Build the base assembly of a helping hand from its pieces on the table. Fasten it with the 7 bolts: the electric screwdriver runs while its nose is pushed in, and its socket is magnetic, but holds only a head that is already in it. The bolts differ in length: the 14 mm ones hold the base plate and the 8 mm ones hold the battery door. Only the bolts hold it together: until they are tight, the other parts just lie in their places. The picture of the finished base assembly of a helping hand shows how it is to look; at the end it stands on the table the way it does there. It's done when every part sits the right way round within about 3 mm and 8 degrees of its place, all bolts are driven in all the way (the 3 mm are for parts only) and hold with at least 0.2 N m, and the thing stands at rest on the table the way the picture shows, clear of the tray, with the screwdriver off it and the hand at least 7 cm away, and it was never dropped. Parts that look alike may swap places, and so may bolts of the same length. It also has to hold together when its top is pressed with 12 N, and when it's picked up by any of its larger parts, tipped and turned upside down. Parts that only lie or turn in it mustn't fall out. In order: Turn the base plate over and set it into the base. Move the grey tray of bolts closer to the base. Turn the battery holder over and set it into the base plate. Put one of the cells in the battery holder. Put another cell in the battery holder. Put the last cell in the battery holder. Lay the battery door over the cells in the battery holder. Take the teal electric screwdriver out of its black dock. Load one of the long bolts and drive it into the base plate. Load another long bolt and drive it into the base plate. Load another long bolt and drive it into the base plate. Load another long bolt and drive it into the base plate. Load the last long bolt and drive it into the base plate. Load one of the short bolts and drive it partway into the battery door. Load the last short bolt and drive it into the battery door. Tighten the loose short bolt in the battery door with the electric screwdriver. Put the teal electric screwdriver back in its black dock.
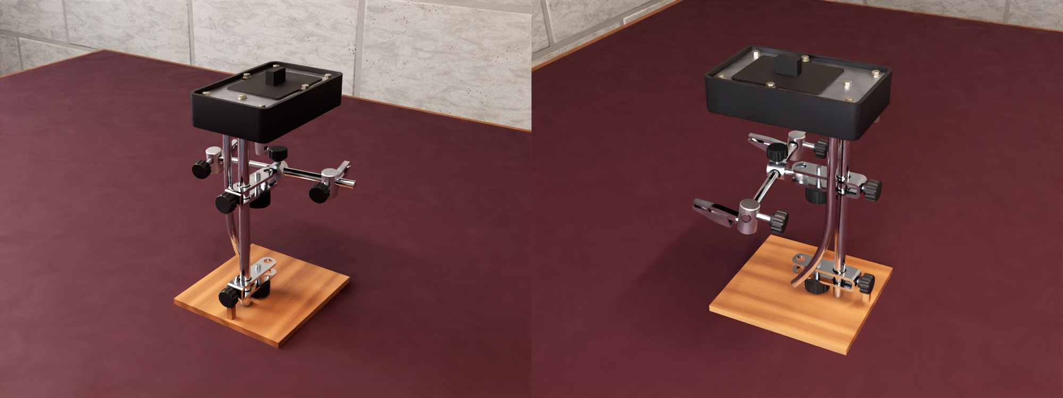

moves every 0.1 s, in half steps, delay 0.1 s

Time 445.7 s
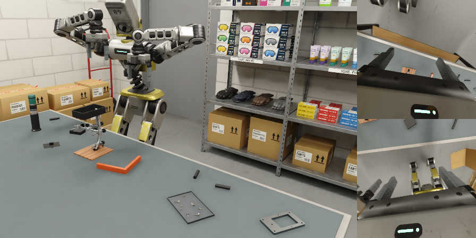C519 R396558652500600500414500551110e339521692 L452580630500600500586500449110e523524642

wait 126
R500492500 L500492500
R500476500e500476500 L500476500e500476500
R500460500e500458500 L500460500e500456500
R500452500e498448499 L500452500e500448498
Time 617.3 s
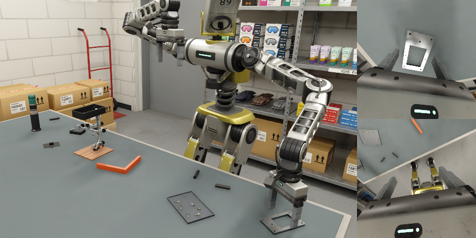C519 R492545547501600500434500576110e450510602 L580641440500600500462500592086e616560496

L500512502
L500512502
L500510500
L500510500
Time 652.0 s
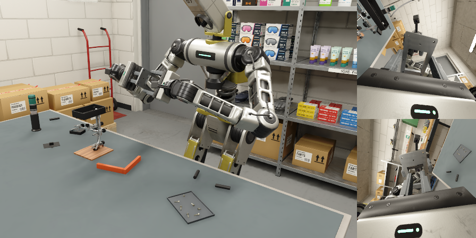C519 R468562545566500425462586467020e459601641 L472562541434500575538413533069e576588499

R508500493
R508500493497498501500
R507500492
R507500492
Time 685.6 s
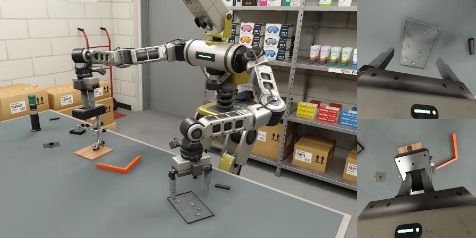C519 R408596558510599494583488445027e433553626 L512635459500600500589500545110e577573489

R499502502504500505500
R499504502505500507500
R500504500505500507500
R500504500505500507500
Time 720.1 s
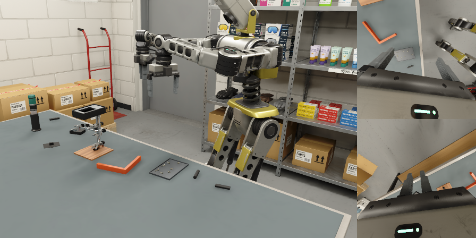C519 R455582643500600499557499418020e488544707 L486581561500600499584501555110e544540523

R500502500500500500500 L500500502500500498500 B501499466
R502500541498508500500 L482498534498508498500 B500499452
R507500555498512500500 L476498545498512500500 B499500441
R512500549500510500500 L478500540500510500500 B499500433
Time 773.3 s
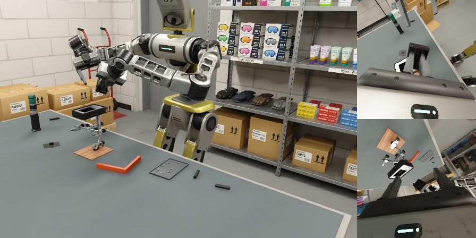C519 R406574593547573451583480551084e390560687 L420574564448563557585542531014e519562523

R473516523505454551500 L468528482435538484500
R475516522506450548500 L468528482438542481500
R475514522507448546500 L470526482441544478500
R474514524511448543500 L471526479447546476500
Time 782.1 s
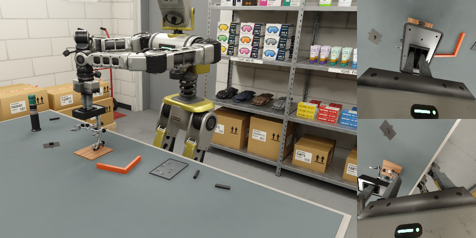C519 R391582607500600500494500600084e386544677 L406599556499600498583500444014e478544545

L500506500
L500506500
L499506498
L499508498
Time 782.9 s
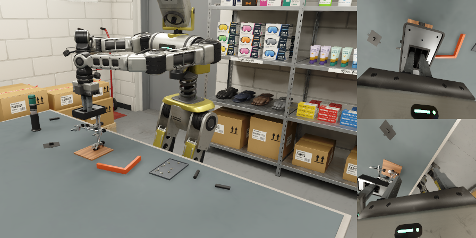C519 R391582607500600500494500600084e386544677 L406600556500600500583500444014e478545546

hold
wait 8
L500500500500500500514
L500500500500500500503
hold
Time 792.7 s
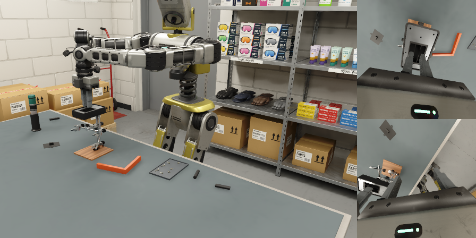C519 R391582607500600500494500600084e386544677 L407593556501600500583499444017e478541546

L541496475500496500540
L560502463500496500518
L572508454502494499500
L579514450502494499500
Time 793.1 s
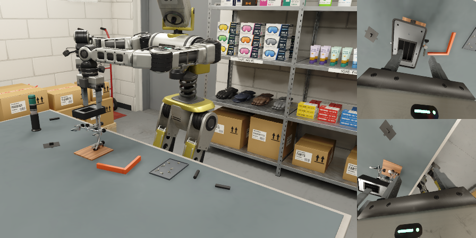C519 R391582607500600500494500600084e386544677 L414593551500600499584500446068e485541537

L583518448500492500500
L583518448499492498500
L581518449501494498500
L581520449502494499500
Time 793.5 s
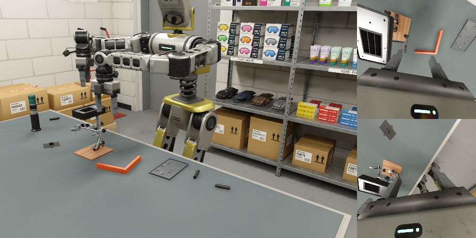C519 R391582607500600500494500600084e386544677 L432596540500600499587500451068e502544526

L583522448500492500500
L583522448499492498500
L581524451499494498500
L581524451500494500500
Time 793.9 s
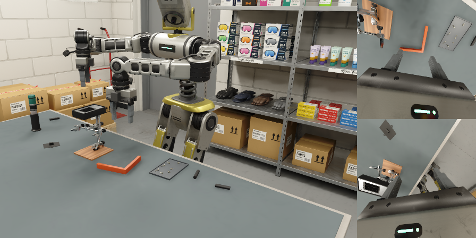C519 R391582607500600500494500600084e386544677 L449600529500600500590500456068e521546519

L583522448500494500500
L583522448500492500500
L581522451500492500500
L581526451501494498500
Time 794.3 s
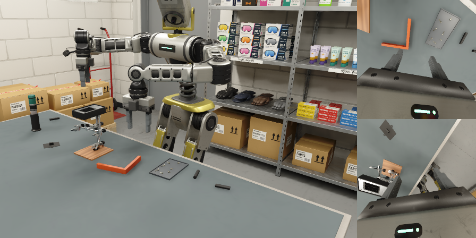C519 R391582607500600500494500600084e386544677 L467605518500600500592500460068e539547518

L581528449499494498500
L581530451500492500500
L579530451500492500500
L579530450500492500500
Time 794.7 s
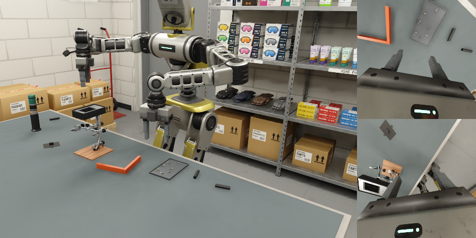C519 R391582607500600500494500600084e386544677 L484611507500600500594500465068e555547520

L579530450500494500500
L579530451500494500500
L579532451500492500500
L579532450500492500500
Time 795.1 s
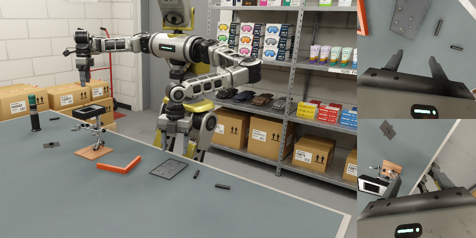C519 R391582607500600500494500600084e386544677 L501617497500600500595500470068e566546524

L577534450500494500500
L578534452500494500500
L578534452499492498500
L576536453498492499500
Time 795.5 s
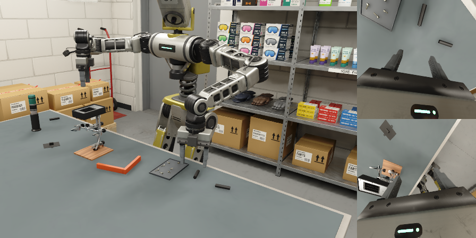C519 R391582607500600500494500600084e386544677 L518625486500600501597500474068e572546527

L570538456498494501500
L560540463500496500500
L544540472500496500500
L525538484
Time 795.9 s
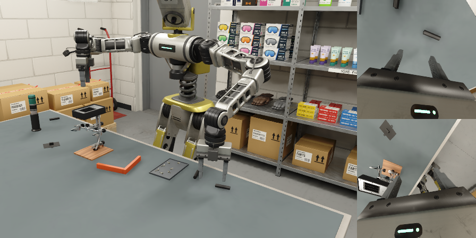C519 R391582607500600500494500600084e386544677 L533633477500600500598500479068e574547528

L512534492
L503526497
L500516500
L500506500
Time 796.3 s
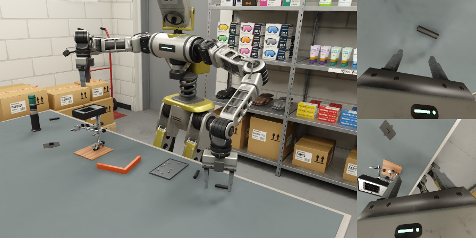C519 R391582607500600500494500600084e386544677 L536640475500600500598500480068e571550527

hold
hold
hold
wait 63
L501502504504500499500
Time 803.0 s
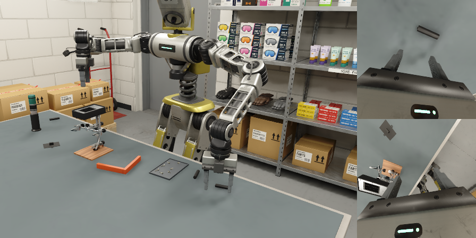C519 R391582607500600500494500600084e386544677 L536641475500600500598500480068e571550527

L505502509510502497500e489498493
L507502517517508495500
L512502528529512491500
L517504537536514489500
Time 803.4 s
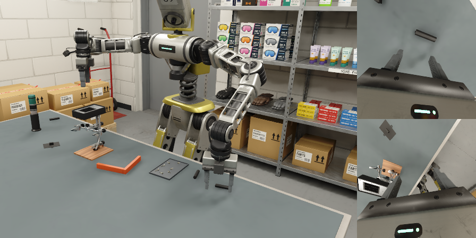C519 R391582607500600500494500600084e386545677 L537641477503600509597500477068e569550526

L518504539538514489500
L515504537531512491500
L513508531521508494500
L513508521512504497500
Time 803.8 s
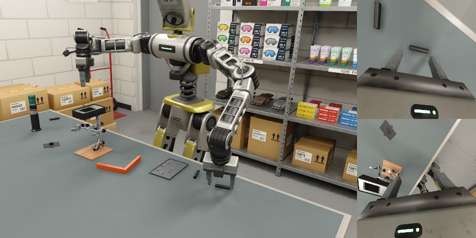C519 R391582607500600500494500600084e386545677 L541642485511594532595500468068e562554524

L508508514
L504504507
hold
hold
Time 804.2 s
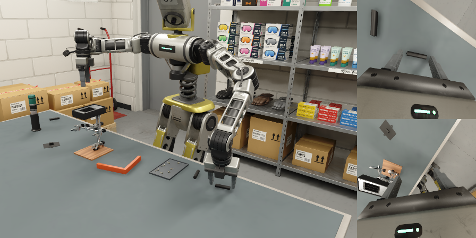C519 R391582607500600500494500600084e386545677 L542643488513593536594500467068e562555524

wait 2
L500500500
L500502500
L500506500
L500508500
L500510500
L500510500
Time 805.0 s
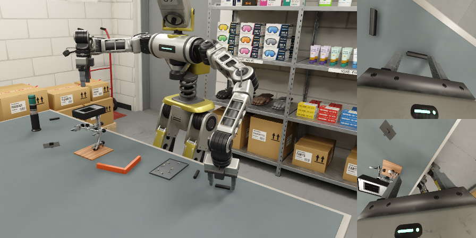C519 R391582607500600500494500600084e386545677 L542644488513593535594500467068e562556524

L500510500
L500508500
L500508500
L500500500
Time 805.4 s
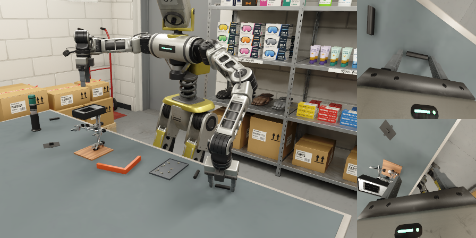C519 R391582607500600500494500600084e386545677 L542646488513593536594500467068e561557524

hold
hold
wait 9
L500500500500500500492
hold
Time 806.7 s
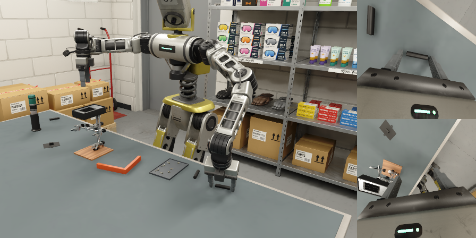C519 R391582607500600500494500600084e386545677 L542646488513593535594500467068e561557524

L500500500500500500492
L500500500500500500492
hold
L500500500500500500492
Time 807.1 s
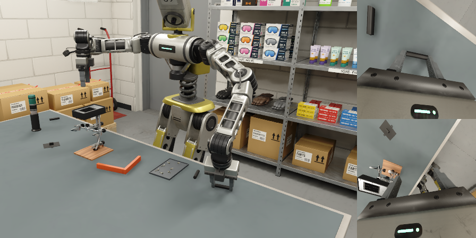C519 R391582607500600500494500600084e386545677 L542646488513593535594500467054e561557524

hold
L500500500500500500492
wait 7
L500496500
L500488500
L500472500
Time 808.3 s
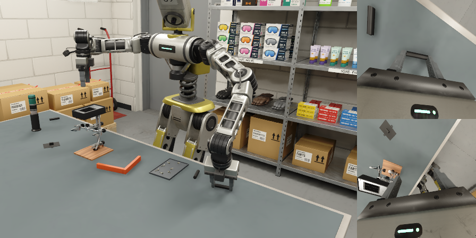C519 R391582607500600500494500600084e386545677 L542646488513593536594500467054e561556524

L500458500
L500458500
L500466500
L500480500
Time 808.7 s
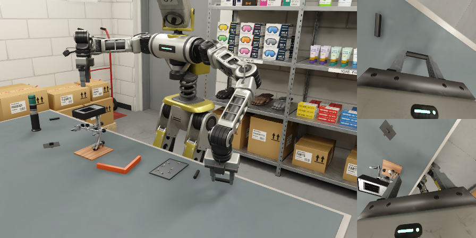C519 R391582607500600500494500600084e386545677 L542639488513593535594500467054e565553524

hold
hold
hold
hold
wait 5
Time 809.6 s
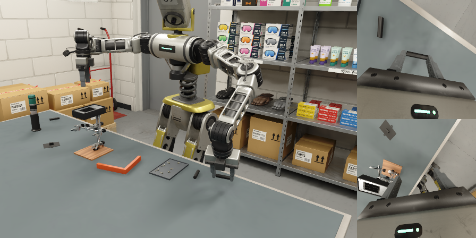C519 R391582607500600500494500600084e386545677 L542636488513593535594500467054e566552524

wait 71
L496496501
L489488505499498498500
L472480512498492499500
L456474521495488497500
L436470531493484496500
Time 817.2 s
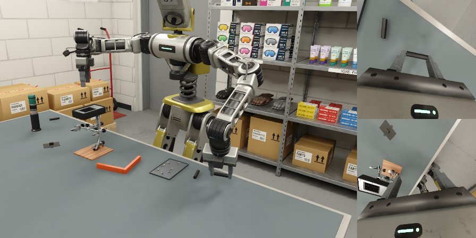C519 R391582607500600500494500600084e386545677 L539634489513593535595499469054e567550525

L422468538492480494500
L412468543492476494500
L411468545491476497500
L413468545491476497500
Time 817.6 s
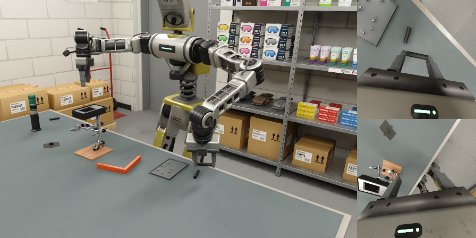C519 R391582607500600500494500600084e386545677 L524627497512594531598493483054e567548525

L413470545493476496500
L411470543493476496500
L411470543491476497500e460496485
L411470545491476497500
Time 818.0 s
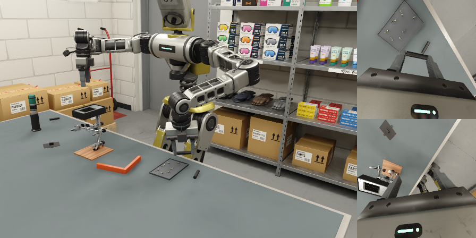C519 R391582607500600500494500600084e386545677 L505621506510596526599490501054e562548522

L413470545493476498500
L413468545493476498500
L411468543491476498500
L411470545491476498500
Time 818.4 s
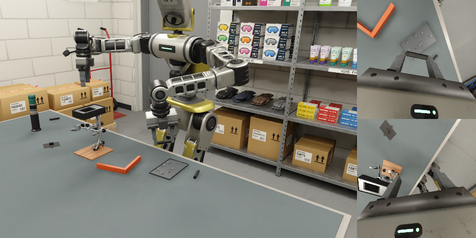C519 R391582607500600500494500600084e386545677 L486614515508597521598488519054e551548519

L411470543491474498500
L412470543491474498500e424488495
L412468543493476498500
L411468543494476500500
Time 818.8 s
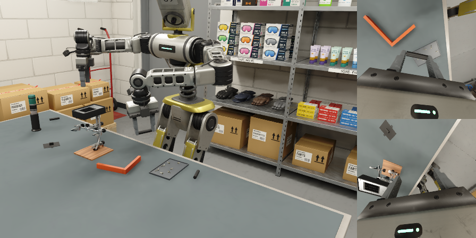C519 R391581607500600500494500600084e386544677 L467607525506599516592488537054e536547518

L411468543492476500500
L412468543492476500500
L413468545492476500500
L411470545492474500500
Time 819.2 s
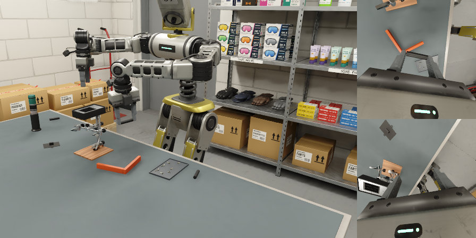C519 R391582607500600500494500600084e386544677 L449601534504599511584490553054e518545520

L411470545492474502500
L411468543492476502500
L412466543492476502500
L413468545492476502500
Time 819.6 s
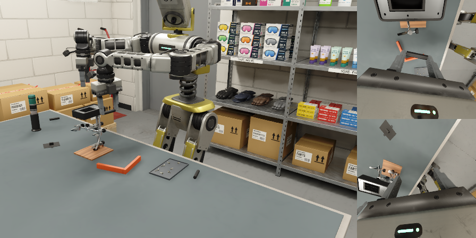C519 R391582607500600500494500600084e386544677 L430594543502600506573494568054e499541527

L417470543492476502500
L430480537494480502500
L444492529494484502500
L463508517497490503500
